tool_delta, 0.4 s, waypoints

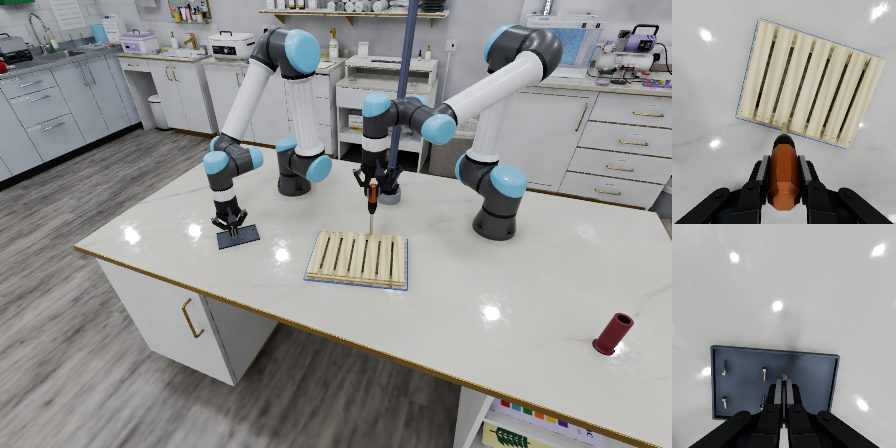R -392 763 985, -1 100 0, -90 -1 -44, 2. L 105 591 967, 0 100 -1, -99 0 -12, 29. Camera 805, -2 60 80, 100 3 0

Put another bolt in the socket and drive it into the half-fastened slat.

R512471482515507478498 L500500504500500500481
